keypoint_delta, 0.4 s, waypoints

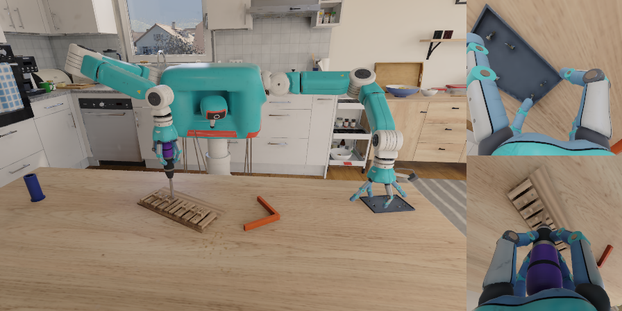R -231 354 790, 0 100 0, 96 0 -30, 29, tips 0 -21 123, 20 0 122, 0 21 122, -21 0 122. L 494 501 745, 1 99 -10, 7 -10 -99, 63, tips 0 39 120, 96 0 108, 0 -38 120, -91 0 113. Base. Camera 535, -1 40 92, 100 2 0

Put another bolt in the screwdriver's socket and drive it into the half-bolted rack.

R500505500514499495485499504t501523487i470498482m502468479r531498481 L500496506491506536508496478t500488491i500500500m500519492r496500496 B500500500
